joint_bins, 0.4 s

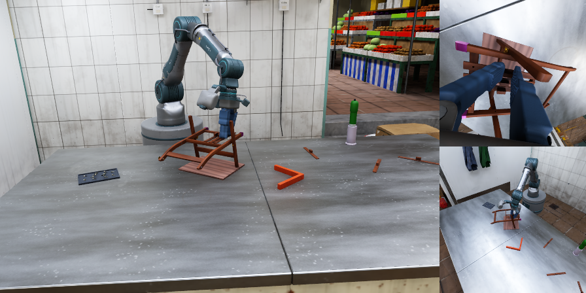R joints -28 35 83 -13 58 159, 617 260 142, 16 -13 -98, 81 -56 20, 17. Torso joints 55. Base. Camera 1906 202 534, -95 3 -32, 4 100 -3

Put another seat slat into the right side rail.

128 129 129 128 127 129 33 128 128 128 128
